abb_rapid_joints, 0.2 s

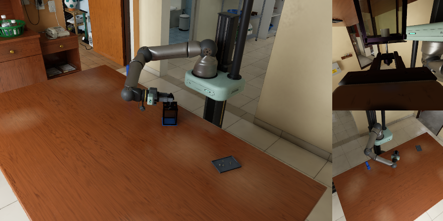R joints 52 98 75 93 -14 95 -105, 413 81 155, -75 66 -7, -66 -75 0, 35. Torso joints 534. Base. Camera 1295 960 848, -59 -61 -53, -73 68 4
MoveAbsJ [52.0,97.6,75.3,92.6,-14.1,95.0,-104.6], vmax, fine, tool0;
g_MoveTo 35.1;
Set_torso [533.8];
Set_base [0.0,0.0,0.0];

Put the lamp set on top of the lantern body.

MoveAbsJ [52.1,97.3,75.5,92.8,-13.8,95.0,-104.4], vmax, fine, tool0;
g_MoveTo 25.2;
